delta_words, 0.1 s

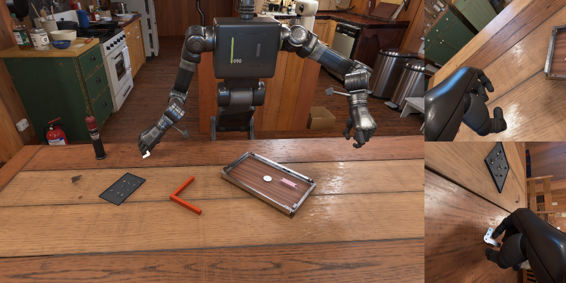R -292 638 908, -45 85 29, -54 0 -84, 11, tips 15 28 124, 15 65 125, 7 43 74, -10 40 66, -22 40 59. L 506 495 752, 0 100 0, -5 0 100, 19, tips 17 -23 106, 17 -71 107, 6 -44 74, -10 -40 66, -21 -39 59. Base. Camera 658, 0 54 84, 100 0 0

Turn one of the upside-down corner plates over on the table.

R right 0 tipnear 1 tipright 1 open 1t500500500i500500500m500500500r500500500l500500500 L right 0 tipaway 0t500500499i500500500m500500500r500500500l500500500 B500500500
